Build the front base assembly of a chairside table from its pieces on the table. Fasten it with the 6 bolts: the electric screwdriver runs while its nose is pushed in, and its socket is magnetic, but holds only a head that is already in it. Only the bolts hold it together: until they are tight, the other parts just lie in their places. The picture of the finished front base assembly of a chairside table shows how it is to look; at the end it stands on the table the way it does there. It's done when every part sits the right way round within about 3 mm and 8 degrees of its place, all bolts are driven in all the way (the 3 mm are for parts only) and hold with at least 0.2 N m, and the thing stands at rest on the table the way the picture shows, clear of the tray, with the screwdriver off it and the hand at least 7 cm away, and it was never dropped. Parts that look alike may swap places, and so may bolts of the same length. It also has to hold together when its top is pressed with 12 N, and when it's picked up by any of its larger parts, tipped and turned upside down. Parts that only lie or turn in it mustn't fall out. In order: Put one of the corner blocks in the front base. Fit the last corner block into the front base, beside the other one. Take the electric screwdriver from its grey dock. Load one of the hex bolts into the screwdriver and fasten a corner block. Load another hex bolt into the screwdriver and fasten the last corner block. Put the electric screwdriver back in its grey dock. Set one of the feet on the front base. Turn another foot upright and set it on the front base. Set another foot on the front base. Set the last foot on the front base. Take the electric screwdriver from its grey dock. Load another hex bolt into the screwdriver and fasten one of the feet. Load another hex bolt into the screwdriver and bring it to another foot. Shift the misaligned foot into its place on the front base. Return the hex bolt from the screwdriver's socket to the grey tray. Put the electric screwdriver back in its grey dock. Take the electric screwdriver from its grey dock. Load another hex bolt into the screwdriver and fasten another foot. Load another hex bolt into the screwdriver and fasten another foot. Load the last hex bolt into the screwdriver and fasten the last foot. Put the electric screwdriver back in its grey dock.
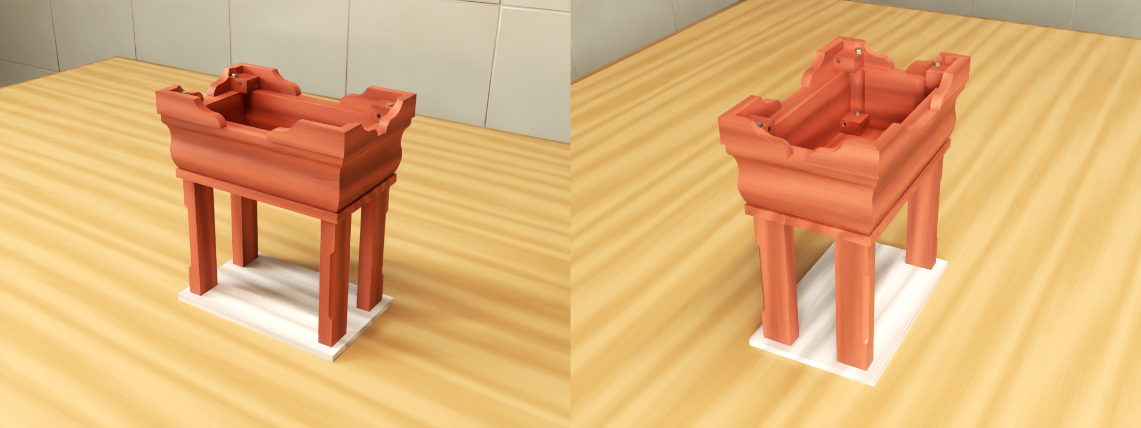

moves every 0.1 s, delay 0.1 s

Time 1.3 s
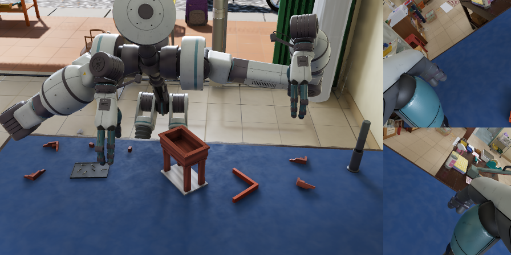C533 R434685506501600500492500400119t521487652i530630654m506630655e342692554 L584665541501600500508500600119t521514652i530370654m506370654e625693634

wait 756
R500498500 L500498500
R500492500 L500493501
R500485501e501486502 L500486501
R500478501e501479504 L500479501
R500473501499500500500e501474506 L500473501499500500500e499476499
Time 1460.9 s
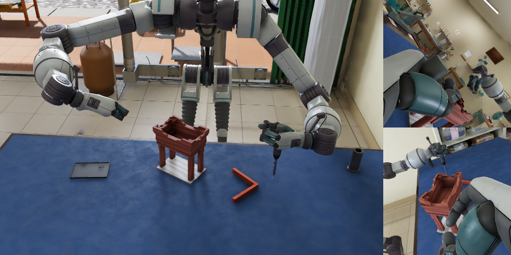C533 R428695574534570563585506448002t524542633i527575635m509554593e354655658 L560703559419497558558507581000t548420626i530448580m507450580e644725657

hold
hold
Lt496491493
Lm500499496
hold
hold
Lm501498496
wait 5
Li501497490m500499495
hold
hold
hold
Li500496490m499498496
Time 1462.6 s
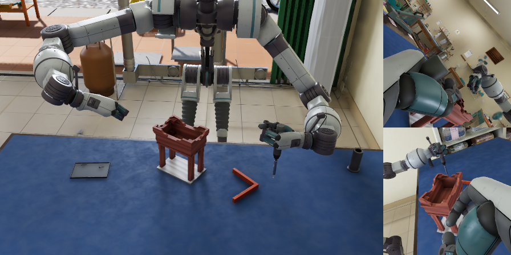C533 R428695574534570563585506448002t524542633i527575635m509554593e354655658 L560703559419497558558507581000t548420626i530448580m508450580e644725657

hold
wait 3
Li501497490
Lm501498496
hold
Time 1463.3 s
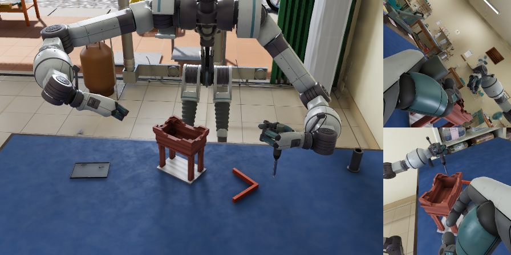C533 R428695574534570563585506448002t524542633i527575635m509554593e354655658 L560703559419497558558507581000t547420626i530448580m507450580e644725657

hold
Li501497490
Lm500499496
hold
Rt500496505i498506507
Rt500482516i495522517
Rt502461520i495542518
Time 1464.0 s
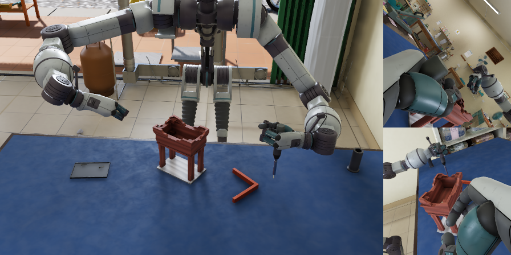C533 R428695574534570563585506448012t524536640i525583644m509554593e354655658 L560703559419497558558507581000t547420626i530448580m508450580e644725657

Rt498457514i497542510
Rt499468504
Rt497481497i500513497 Lt496491493
Li502497490
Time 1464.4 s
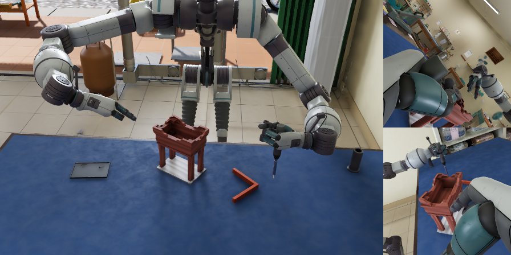C533 R428695574534570563585506448077t523491653i522624654m509554593e354655658 L560703559419497558558507581000t547420626i530448580m508450580e644725657

hold
hold
Rt500499500
hold
R504500501501501503500t500509502i500497501 Li501496490
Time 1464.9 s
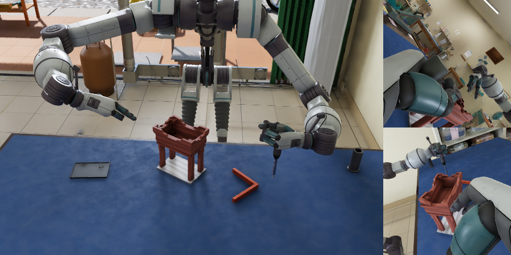C533 R428695574534570563585506448083t521486652i521625654m509554593e354655658 L560703559419497558558507581000t548420626i530448580m508450580e644725657

R514499504504506511500t500513502i500494501
R524499507506511519500t500515501i500491500
R529497508507515524500t500512500i500490499
R529497508507517526500t500511500i500491499 Lm499498496
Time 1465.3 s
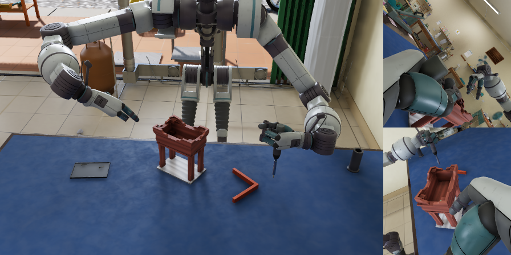C533 R436695576526571566574528439061t522502653i522614655m509554593e354651657 L560703559419497558558507581000t548420626i530448580m508450580e644725657

R527498507506518527500t500510500i500491500
R525499507505519527500t500511500i500491500e504481487
R524499506502520526500t500511500i500490500 Lt496492493e503498500
R523498507500521526500t500510500i500490500 Li501497490
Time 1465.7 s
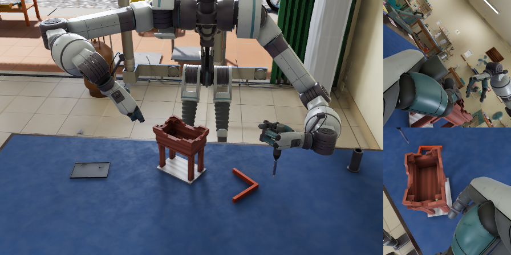C533 R446694579517573566540556428042t522515653i522603654m509554593e356644652 L560704559419497558558507581000t548420625i530448580m507450580e644726657

R523496507498522525500t500509500i500489500 Lm500498496
R523499508496523524500t500509500i501489500
R523498508493523523500t500509500i501489500
R524498510491524522500t500509500i501489500 Lt496492494
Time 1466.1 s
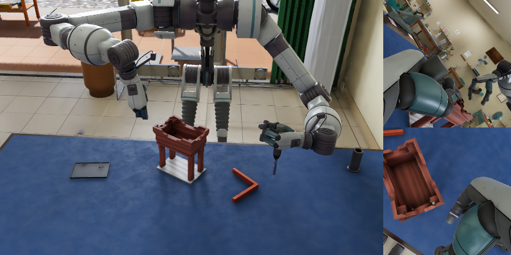C533 R455694582511581558495559419024t522527653i522589655m509554593e360637644 L560703559419497558558507581000t547420625i530448580m507450580e644725657

R524497511489524520500t500510500i501490500 Lm501498496
R525498511487524518500t500503500i500496500 Li500496490
R526498510484524516500t500504500i500497500
R527499511482524514500t500502499i500497499e531482464 Lt496492495
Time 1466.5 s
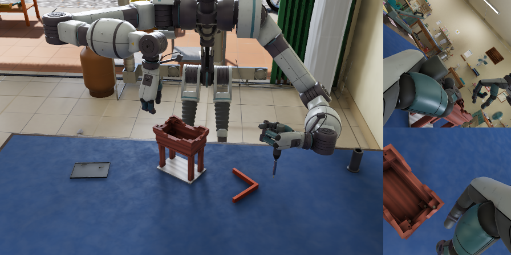C533 R465693585507592540453538420013t521534653i523581655m509554593e368633632 L560703559419497558558507581000t547420625i530447580m508450580e644725657

R529499512480524512500t501510497i502489497m500500497e538466461
R531500513480523511500t502517495i503483495m500499496e548452458 Li501497490e502500500
R532504513481521509500t501515496i502485496m500499496e557452457 Lm500499496
R531503508483517507500t500508498i501493498m500500496e560453462 Le500494500
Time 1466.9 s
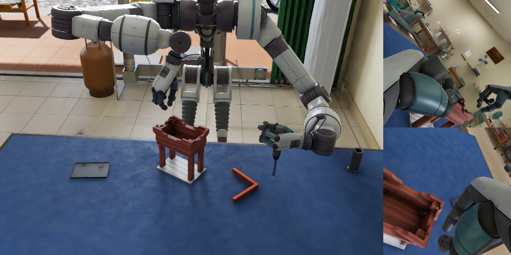C533 R477693588501599511426508434000t523548650i526565651m509554589e386616616 L560703558419497558558507581000t547420626i530448580m508450580e644725657

R521514504490510504500t498489504i497514504m500500503e548468472
R511516499i498514504m500500503e530482485 Le503505500
R504504496499501500500t499490503
Rm499501502
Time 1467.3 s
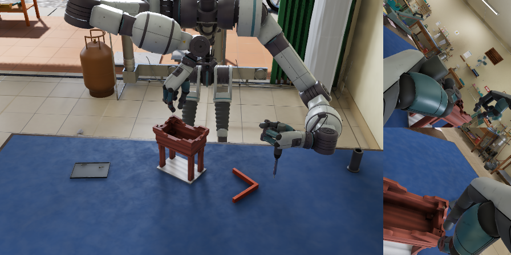C533 R483699589498600502420500441007t521538653i524578655m509554591e400608608 L560704559419497558558507581000t547420626i530448580m508450580e644725657

hold
hold
Rm500500501
Li501497490m499499496
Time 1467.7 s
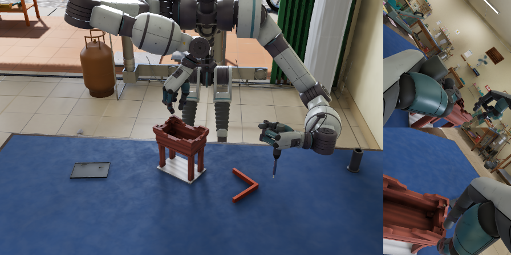C533 R483698588498600502420500441009t521537653i524579655m508554592e399607609 L560703559419497558558507581000t547420626i530448580m508450580e644725657

hold
R500500500
hold
Lm500499496
Li502496490
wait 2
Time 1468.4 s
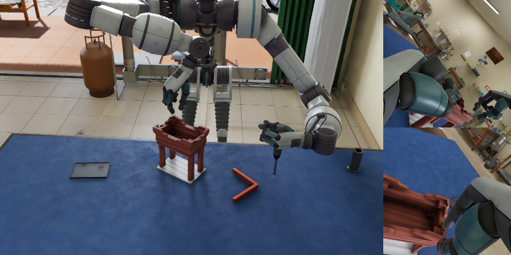C533 R483698588498600502420500441009t521537653i524579655m508554593e399607608 L560703559419497558558507581000t547420626i530448580m507450580e644725657

Lm501499496
hold
hold
hold
Lm500498496
Li501496490
Lt496491494
hold
hold
Lm499498496
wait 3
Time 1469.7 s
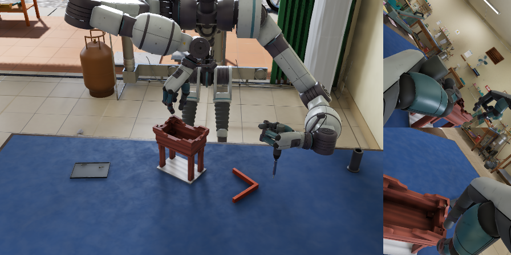C533 R483698588498600502420500441009t521537653i524579655m508554593e399607608 L560703559419497558558507581000t547420626i530448580m507450580e644725657

Li501497490
hold
Lm500499496
hold
hold
hold
Lm501498496
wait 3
Li500496491
Lm500499496
hold
hold
Li501497490
Lm500499496
hold
hold
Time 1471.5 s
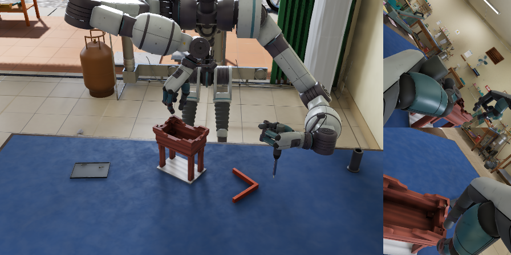C533 R483698588498600502420500441009t521537653i524579655m508554593e399607608 L560703559419497558558507581000t547420626i530448580m507450580e644725657

hold
hold
Li501497490
hold
hold
Lm499499496
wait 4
Lm500498496
hold
Lm501499496
Li502497490
hold
hold
Li501497490
hold
Lm500498496
Lt496492493
hold
hold
Lt496492494
R501502498500500501500e506495498
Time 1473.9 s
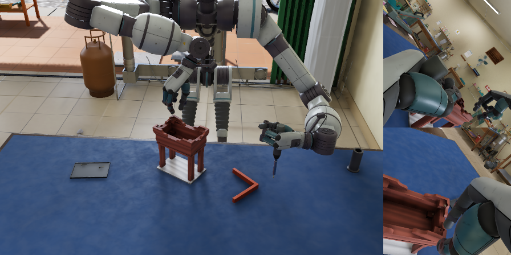C533 R483698588498600502420500441009t521537653i524579655m508554593e399607608 L560703559419497558558507581000t547420625i530448580m508450581e644725657

R505506494499500502500e516487495
R508511491e521486492 Le501499500
R509514491499500502500 Lm499498496
R506512492
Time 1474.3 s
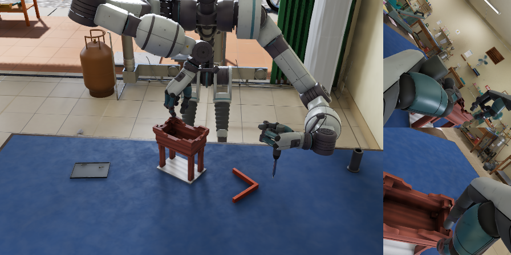C533 R485702585496600501420497441009t521537653i524579655m508554593e406603606 L561703558419497558558507581000t547420625i530448580m508450580e644725657

R502516498 Li500497490
R500510499499500500500 Lt496492495
R500506500
R501503500 Li501497490
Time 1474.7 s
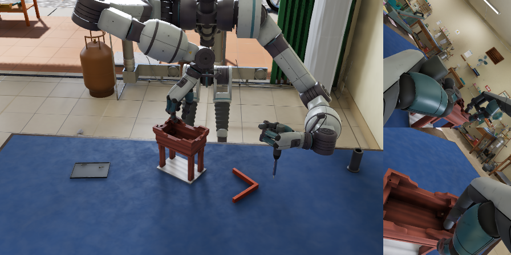C533 R486707584495600500420496441009t521537653i524579655m508554593e408606603 L560703559419497558558507581000t547420626i530448580m507450580e644725657

Lm500499496
hold
Rt500502500i500499500 Lm501499496
R500500500t500506500i500496500
R500500500
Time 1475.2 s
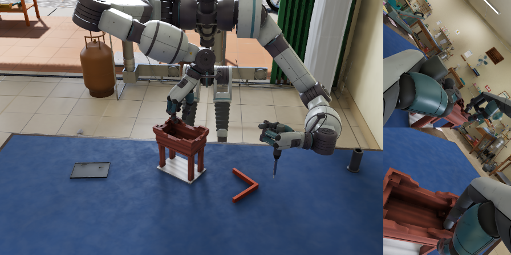C533 R486707584495600500420496441008t521538653i524579655m508554593e408607603 L560703559419497558558507581000t547420626i530448580m508450580e644725657

Rt500505500i500495500
Rt500505500i501495500 Lt496492494i501497490
Rt500505500i501495500
Rt500505500i501495500
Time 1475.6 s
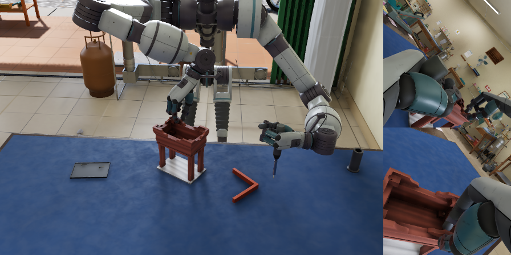C533 R486707584495600500420496441000t521545654i524573655m508554593e408607603 L560703559419497558558507581000t547420626i530448580m508450580e644725657

Rt500501500i500499500
Rt500505498i500496498m500500499
Rt501509497i501491497m500500496
Rt501512496i502489496
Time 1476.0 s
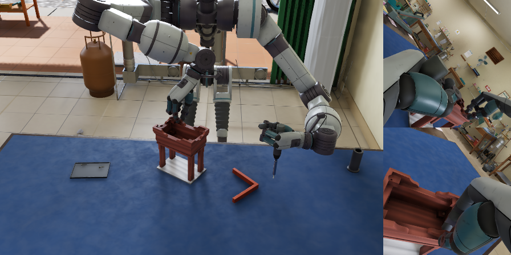C533 R486707584495600500420496441000t521546653i524571655m508554592e408607603 L560703559419497558558507581000t547420626i530448580m508450580e644725657

Rm500500496
Ri502489496m500500496
R500499500m500500496 Lm500499496
R500497500t501511496m500500496
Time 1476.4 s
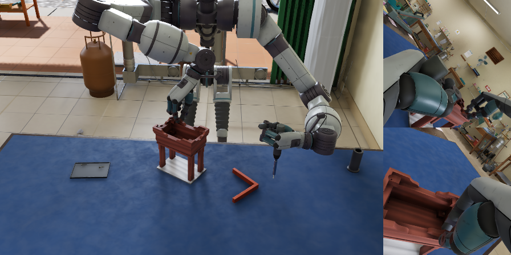C533 R486707584495600500420496441000t521547653i525570655m508554587e408607603 L560703559419497558558507581000t547420626i530448580m508450580e644725657

R500496500m500500496
R499495500m500500496
R499496500m500500496
R500496500m500501497
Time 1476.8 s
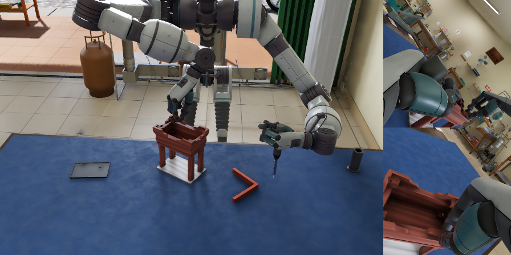C533 R486705584495600500420496441000t521547653i525570655m508555582e408606604 L560703559419497558558507581000t547420626i530448580m508450580e644725657

Lm499498496
Rm500501499e501496501
hold
hold
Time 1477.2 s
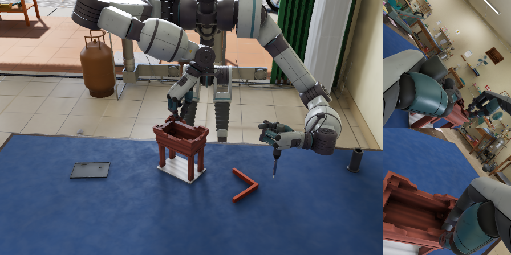C533 R486705584495600500420496441000t521547653i525570655m508556579e408605604 L560704559419497558558507581000t547420626i530448580m507450580e645726657

Li502497490m500499496
Rt502511497
hold
Li501497490m500499496
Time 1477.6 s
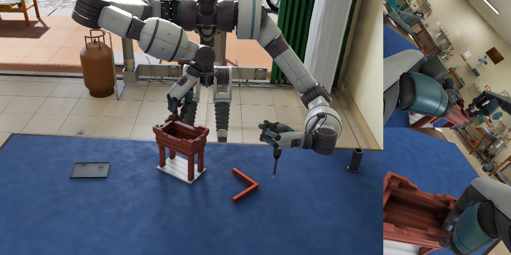C533 R486705584495600500420496441000t521547653i525570654m508556579e408605604 L560703559419497558558507581000t547420626i530448580m507450580e645726657

hold
Lm501498496
hold
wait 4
Lt496491494m500499496
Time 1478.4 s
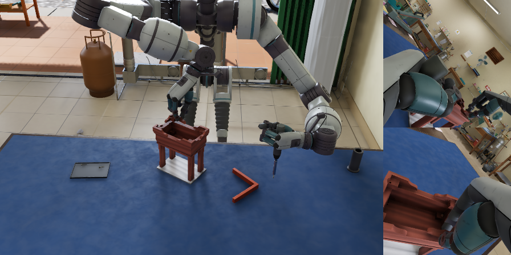C533 R486705584495600500420496441000t522547653i525570654m508556579e408605604 L560703559419497558558507581000t547420626i530448580m507450580e645726657

hold
hold
hold
Lm499498496
hold
Lt496491493
hold
hold
hold
Lm500499496
Li500497490
hold
hold
Lm501498496
hold
Li501497490
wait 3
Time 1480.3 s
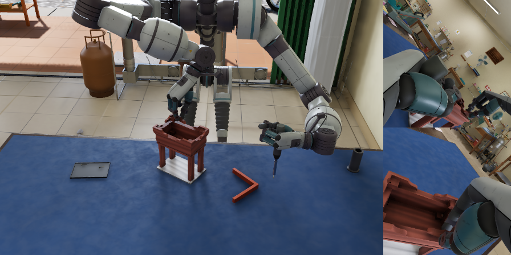C533 R486705584495600500420496441000t522547653i525570654m508556579e408605604 L560703559419497558558507581000t547420626i530448580m508450580e645726657

hold
Lm500499496
hold
hold
Rt502512496 Li501497489
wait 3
R499500502499499500500
R499501503499497500500
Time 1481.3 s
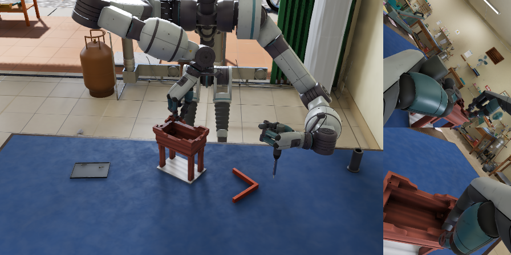C533 R486705584495600500420496441000t522547653i525570655m508556579e408605604 L560703559419497558558507581000t547420626i530448580m508450580e645726657

R499502504499495500500 Lt496492493m499499496
R499503504498494500500
R498502505498494501500
R497502505498495501500 Lt496492494i502497490
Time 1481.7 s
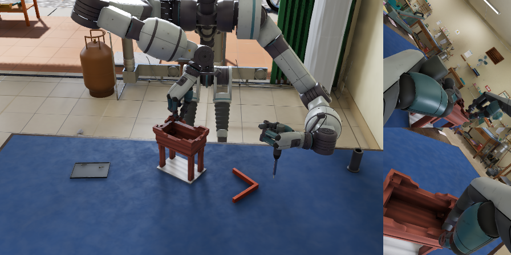C533 R486706585495600498424494435000t522547653i525570655m508556579e407605605 L560703559419497558558507581000t547420625i530448580m507450580e645726657

R498502505498495501500
R498502504499496500500 Lm500499496
R499501503499497500500 Li501497490
hold
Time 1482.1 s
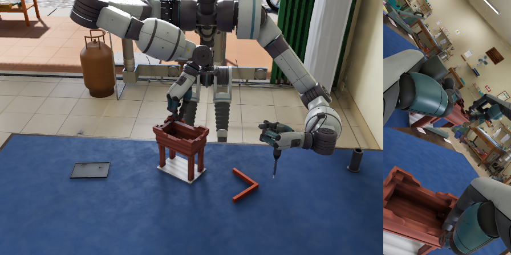C533 R485706587494600495428492431000t522547653i525570655m508556579e406605605 L560703559419497558558507581000t547420625i530448580m507450580e645726657

R500500501500500500500 Lm501498496
R500500500
Lt496492495
hold
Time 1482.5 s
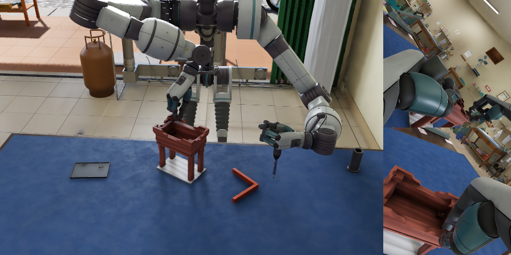C533 R485706587494600495429492430000t522547653i525570655m508556579e406605605 L560703559419497558558507581000t547420625i530448580m508450580e645726657

hold
hold
Lt496491494m500498496
hold
hold
hold
Lm499498496
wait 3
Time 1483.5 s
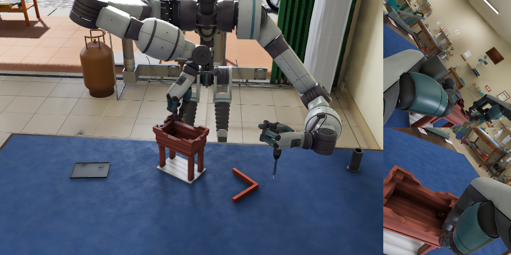C533 R485706587494600495429492430000t522547653i525570655m508556579e406605605 L560703559419497558558507581000t547420626i530448580m508450580e645726657

hold
hold
Lm500498496
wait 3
Lm501498496
Li500497490
hold
hold
Li501497490
hold
Lm500499496
hold
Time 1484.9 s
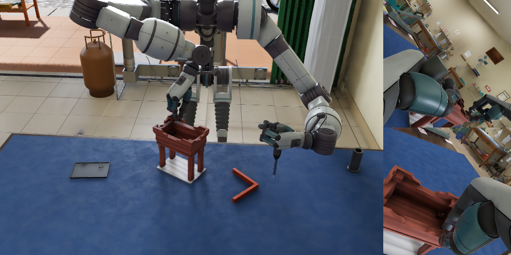C533 R485706587494600495429492430000t522547653i525570655m508556579e406605605 L560703559419497558558507581000t547420626i530448580m508450580e645726657

Rt503511497
hold
hold
hold
hold
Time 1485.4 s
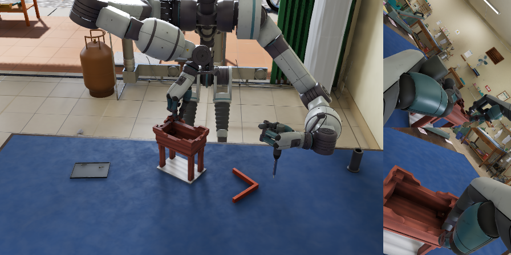C533 R485706587494600495429492430000t522547653i525570655m508556579e406605605 L560703559419497558558507581000t547420626i530448580m508450580e645726657

Rt502511496
Lt496491493m499499496
hold
hold
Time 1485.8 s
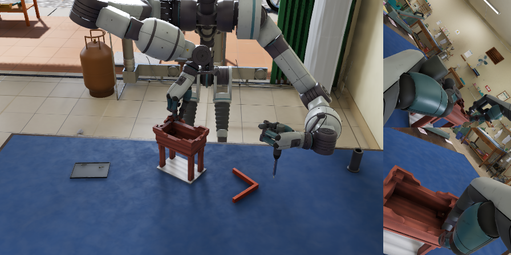C533 R485706587494600495429492430000t522547653i525570654m508556579e406605605 L560703559419497558558507581000t547420626i530448580m507450580e645726657

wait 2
Lm500499496
hold
R499500499501499501500 Lt497491493
R499501499501499502500 Lm501498496
hold
R500502500 Li501497490
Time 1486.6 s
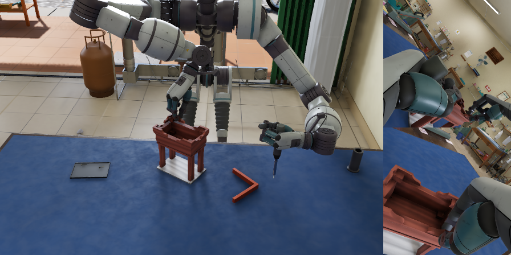C533 R484707587492600496429492430000t522547653i525570654m508556579e406605605 L560703559419497558558507581000t548420625i530448580m508450580e645726657

R500502500
R500502501
R500501501
R500502500
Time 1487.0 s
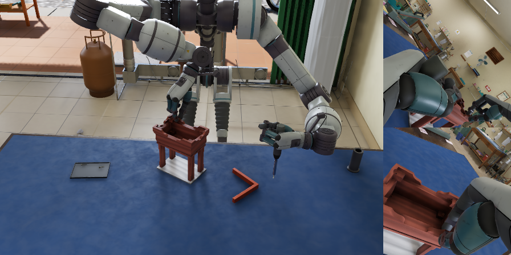C533 R484707587492600496429492430000t522547653i525570654m508556579e407605605 L560703559419497558558507581000t548420625i530448580m508450580e645726657

R500502500 Lt496491494
R500502500
R500500500 L500500500500500500500m500499496
hold
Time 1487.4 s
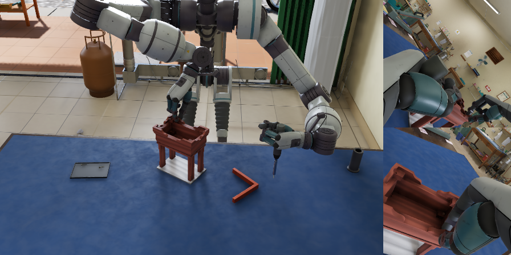C533 R484708587492600496429492430000t522547653i525570654m508556579e407606605 L560703559419497558558507581000t548420626i530448580m508450580e645726657

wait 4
Lm499498496
hold
hold
hold
